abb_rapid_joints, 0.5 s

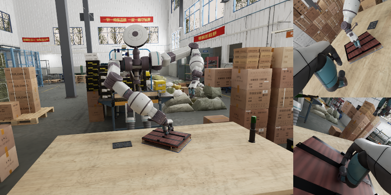R joints 85 5 -123 69 -23 51 68, 507 203 51, -16 21 -97, -69 67 26, 0, tips 25 44 133, 28 67 135, 9 56 78. L joints 53 118 -80 135 109 -13 -38, 330 469 293, 13 0 -99, -82 57 -11, 8, tips 24 -38 133, 26 -79 135, 9 -54 93. Torso joints 567. Base. Camera 1887 -155 630, -97 13 -19, 14 99 -3
T_ROB_R: MoveAbsJ [84.7,4.9,-123.2,68.9,-23.1,51.3,67.7], vmax, fine, tool0;
T_ROB_R: g_MoveTo 0.0;
T_ROB_R: Set_thumb [24.8,43.9,133.0];
T_ROB_R: Set_index [27.6,66.6,135.2];
T_ROB_R: Set_middle [8.9,56.3,78.2];
T_ROB_L: MoveAbsJ [52.5,118.0,-79.6,134.9,109.0,-13.5,-38.0], vmax, fine, tool0;
T_ROB_L: g_MoveTo 8.3;
T_ROB_L: Set_thumb [24.0,-37.6,132.9];
T_ROB_L: Set_index [26.4,-78.5,135.4];
T_ROB_L: Set_middle [9.0,-54.1,93.0];
Set_torso [567.4];
Set_base [0.0,0.0,0.0];

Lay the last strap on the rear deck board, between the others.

T_ROB_R: MoveAbsJ [84.5,5.0,-123.1,68.4,-23.0,51.6,67.5], vmax, fine, tool0;
T_ROB_R: Set_thumb [25.8,51.9,129.0];
T_ROB_R: Set_index [29.8,59.1,130.8];
T_ROB_R: Set_middle [8.9,55.5,78.5];
T_ROB_L: MoveAbsJ [52.4,118.0,-79.5,135.0,108.9,-13.4,-37.9], vmax, fine, tool0;
T_ROB_L: Set_thumb [23.9,-36.9,133.7];
T_ROB_L: Set_index [26.3,-78.0,135.4];
T_ROB_L: Set_middle [9.0,-54.1,92.3];
Set_base [0.1,-0.2,0.0];
